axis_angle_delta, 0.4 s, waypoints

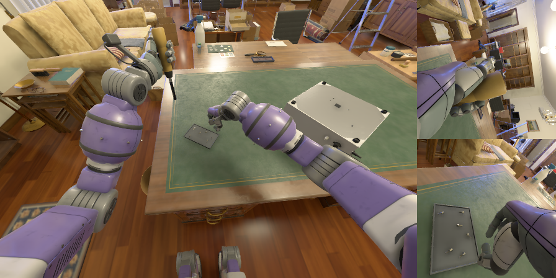R 575 -70 64, 0 0 -100, 94 34 0, 4, tips 17 33 106, 18 61 108, 6 43 74, -10 40 66. L 645 41 378, 51 -83 22, -84 -42 34, 0, tips 66 -95 79, 21 -34 83, 5 -29 69, -12 -32 64. Base. Head -5 54. Camera 159 -7 544, 59 -5 -81, -9 -100 0

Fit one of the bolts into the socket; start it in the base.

right position: -0.5 0.8 -0.4; rotation: 0.00 -0.01 1.00 15.9; gripper: 0.5; thumb: 0.0 0.0 0.0; index: 0.0 0.0 0.0; middle: 0.0 0.0 0.0; ring: 0.0 0.0 0.0
left position: 3.2 2.2 -5.4; rotation: -0.33 0.93 -0.19 16.8; thumb: -0.2 0.0 0.1; index: 0.0 -0.1 -0.6; middle: 0.1 -0.1 -0.5; ring: 0.0 -0.1 -0.4
base: 0.0 0.0 0.0
